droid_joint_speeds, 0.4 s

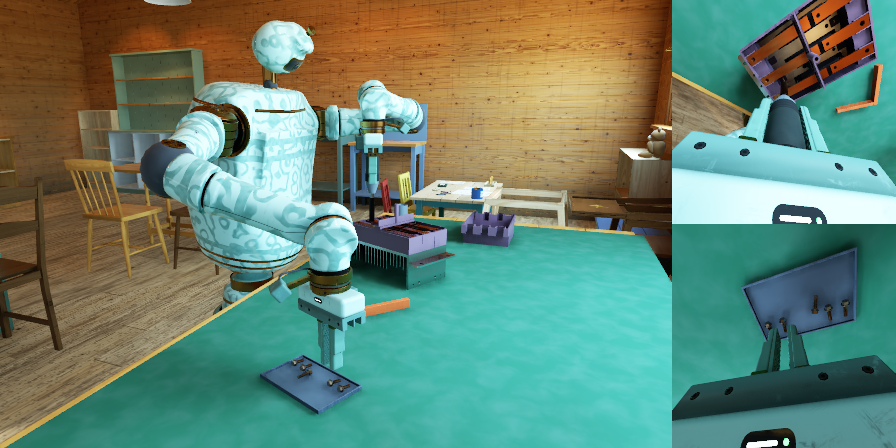R joints 81 69 -90 80 111 -86 152, 490 -494 51, 0 0 -100, -90 43 0, 12. L joints 101 31 -76 130 145 -125 -15, 342 94 255, -1 0 -100, 35 -94 0, 37. Torso joints 276. Base. Camera 800 -1144 445, -41 88 -23, 91 41 -1

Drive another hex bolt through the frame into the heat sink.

[-0.07, -0.07, -0.01, -0.07, -0.05, 0.09, -0.03, 0.89, -0.06, 0.01, -0.02, 0.02, -0.07, 0.01, 0.00, 0.76, 0.000, 0.000, 0.000, 0.000]
